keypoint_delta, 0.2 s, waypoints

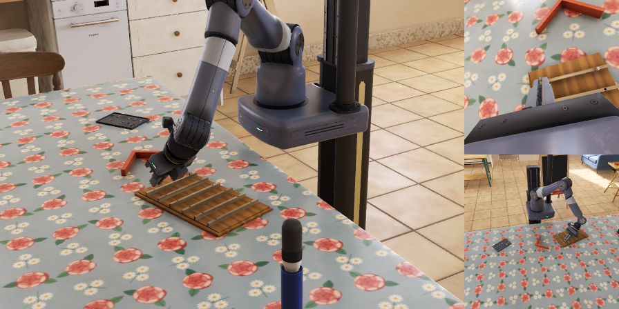R -211 725 1532, -46 75 47, 71 0 70, 6. Base. Camera 773, -1 40 92, 100 3 0

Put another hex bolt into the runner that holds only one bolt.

R499506500505500505497500497 B500500500
